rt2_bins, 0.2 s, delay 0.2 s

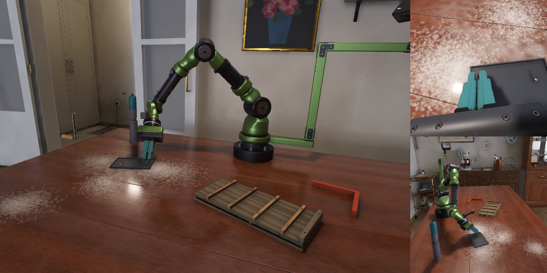R 268 -356 34, 63 20 -75, 36 -93 4, 6. Camera 1030 119 371, -91 -30 -27, -32 95 3

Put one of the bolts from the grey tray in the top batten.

0 141 154 133 101 124 169 255
